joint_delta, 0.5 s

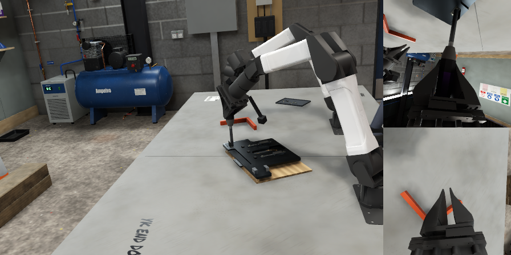R joints -13 23 96 43 64 76, 496 -284 80, 37 36 -86, 92 2 40, 13. L joints 39 22 86 22 90 -1, 472 -35 144, 60 -49 -63, 64 77 1, 30. Camera 276 1222 540, 25 -91 -32, -97 -23 -10

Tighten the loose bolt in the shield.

R377534428557564315501 L500500502497500501490
